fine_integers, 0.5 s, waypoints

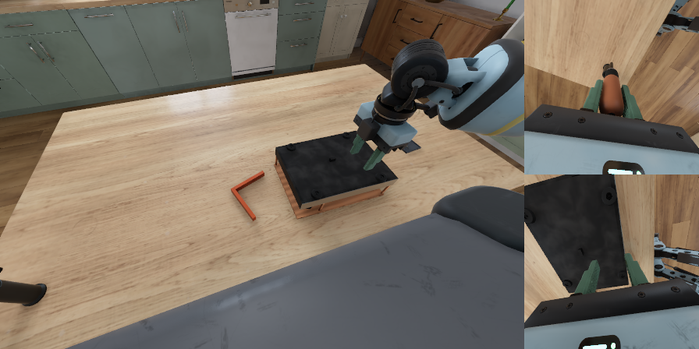R 404 -360 203, 0 0 -100, -100 0 0, 46. L 405 427 335, 0 0 -100, -99 -17 0, 32. Base. Head -18 53. Camera 179 -23 554, 57 -19 -80, -32 -95 0
40385,-36046,20303,-22163,22265,-16,4575,40458,42712,33479,-24025,20241,6,3186,0,0,0,-3206,9243

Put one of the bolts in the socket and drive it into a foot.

40338,-36109,20258,-22161,22263,-6,4575,40503,42727,33550,-24049,20111,50,0,760,-7188,1,-3178,9248
